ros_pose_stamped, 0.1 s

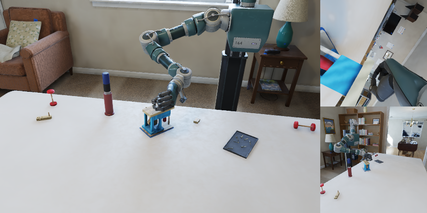R 577 -393 137, 48 -85 -22, 87 49 0, 0, tips 17 40 107, 19 53 108, 7 43 70, -10 41 63, -21 39 57. Base. Camera 1442 -235 662, -85 -12 -51, -15 99 1
pose: {position: {x: 0.5768, y: -0.3927, z: 0.1372}, orientation: {x: 0.397, y: 0.674, z: -0.315, w: 0.538}}
gripper: {position: 0.0000}
thumb: {thumb_x: 0.0174, thumb_y: 0.0401, thumb_z: 0.1067}
index: {index_x: 0.0189, index_y: 0.0527, index_z: 0.1081}
middle: {middle_x: 0.0068, middle_y: 0.0433, middle_z: 0.0704}
ring: {ring_x: -0.0098, ring_y: 0.0410, ring_z: 0.0626}
little: {little_x: -0.0214, little_y: 0.0392, little_z: 0.0568}
base: {forward: 0.0000, left: 0.0000, turn_left: 0.000}

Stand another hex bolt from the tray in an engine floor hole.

pose: {position: {x: 0.5770, y: -0.3916, z: 0.1398}, orientation: {x: 0.396, y: 0.674, z: -0.315, w: 0.538}}
thumb: {thumb_x: 0.0174, thumb_y: 0.0413, thumb_z: 0.1058}
index: {index_x: 0.0188, index_y: 0.0514, index_z: 0.1073}
middle: {middle_x: 0.0067, middle_y: 0.0433, middle_z: 0.0706}
ring: {ring_x: -0.0099, ring_y: 0.0413, ring_z: 0.0622}
little: {little_x: -0.0205, little_y: 0.0398, little_z: 0.0564}
base: {forward: 0.0000, left: 0.0001, turn_left: 0.000}
